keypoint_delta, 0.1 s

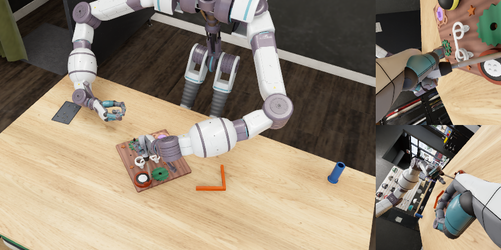R -229 1264 1291, 99 -7 8, 9 8 -99, 0, tips 24 50 133, 28 66 135, 9 55 84. L -183 1249 1013, -87 49 -5, -7 -23 -97, 0, tips 82 -119 97, 31 -41 81, 7 -45 73. Base. Camera 2149, 4 72 69, 100 -5 0

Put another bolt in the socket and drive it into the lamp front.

R500500499501500501501500501t500502499i500499499m500499501 L500498499500500500500500500t502501501i500497497m500496496 B500500500
